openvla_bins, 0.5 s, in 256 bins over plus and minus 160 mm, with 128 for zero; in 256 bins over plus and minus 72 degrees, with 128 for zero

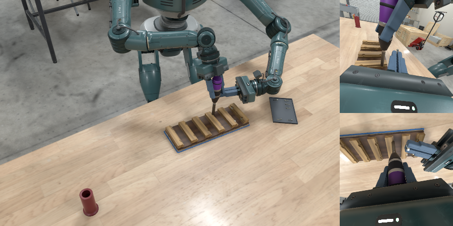R 174 -75 1230, 23 88 40, 81 -41 42, 36. L 197 -76 1293, -99 16 -4, -14 -69 71, 2. Base. Camera 949, 1 -72 -70

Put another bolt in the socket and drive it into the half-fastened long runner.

128 129 128 128 128 128 0 126 127 128 128 127 129 12 128 128 128
